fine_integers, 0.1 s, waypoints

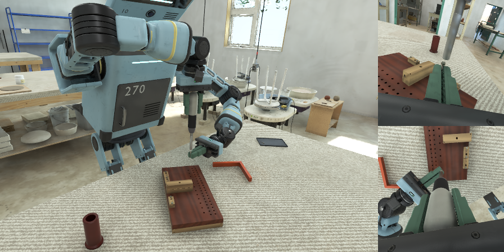R 382 0 1058, 0 0 -100, -40 -91 0, 35. L 383 9 880, 0 -100 -4, -100 0 0, 2. Base. Camera 907 -564 1303, -64 67 -37, 71 70 4
38231,22,105750,-30705,6469,52,3452,38264,876,87977,12390,-12349,11873,246,0,0,0

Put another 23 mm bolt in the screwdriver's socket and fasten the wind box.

38311,-3,105155,-30705,6481,11,67,38242,905,87995,12456,-12378,11808,535,0,-31,0
